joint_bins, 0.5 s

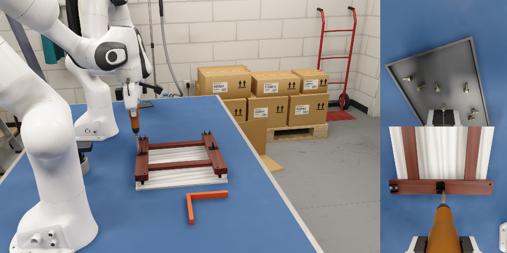R joints 14 -30 51 155 29 48 41, 239 -20 233, 4 0 -100, 0 -100 0, 35. L joints -69 18 2 154 0 9 -72, 217 722 33, 0 -2 -100, 9 100 -2, 2. Camera 320 -1137 618, 9 92 -38, 99 -11 -3

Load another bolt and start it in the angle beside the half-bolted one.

128 128 128 128 128 128 128 0 143 107 150 127 165 177 172 0
